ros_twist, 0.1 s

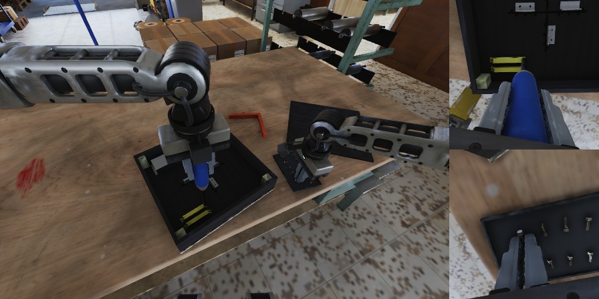R 441 -239 775, 0 0 -100, 97 25 0, 4. L 349 47 945, 0 1 -100, 33 -94 -1, 32. Base. Head -1 48. Camera 118 -1 1267, 67 -1 -75, -1 -100 0

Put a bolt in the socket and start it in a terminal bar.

right_twist: {linear: {x: -0.007, y: 0.011, z: 0.000}, angular: {x: 0.00, y: 0.00, z: 0.00}}
right_gripper: {position: 0.007}
left_twist: {linear: {x: 0.000, y: 0.001, z: -0.006}, angular: {x: 0.00, y: 0.00, z: 0.00}}
left_gripper: {position: 0.000}
cmd_vel: {linear: {x: 0.000, y: 0.000}, angular: {z: 0.00}}
head: {pan: 0.00, tilt: 0.00}
